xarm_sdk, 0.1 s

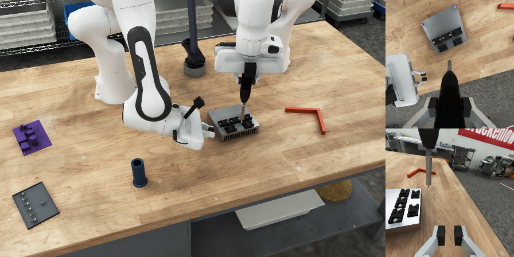R 517 -114 122, 29 92 -28, 95 -24 19, 13. L 493 7 283, 2 -1 -100, 34 94 0, 34. Camera 1307 -427 917, -70 22 -68, 30 95 0
right.set_servo_cartesian([516.6, -113.7, 122.3, 146.0, -70.3, 108.2])
right.set_gripper_position(138)
left.set_servo_cartesian([493.3, 7.3, 282.6, 180.0, 1.2, 160.3])
left.set_gripper_position(356)

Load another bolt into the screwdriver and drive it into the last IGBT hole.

right.set_servo_cartesian([518.7, -159.9, 130.1, 141.7, -57.0, 116.1])
right.set_gripper_position(106)
left.set_servo_cartesian([461.5, 35.2, 274.6, 179.8, 1.0, 160.3])
left.set_gripper_position(0)
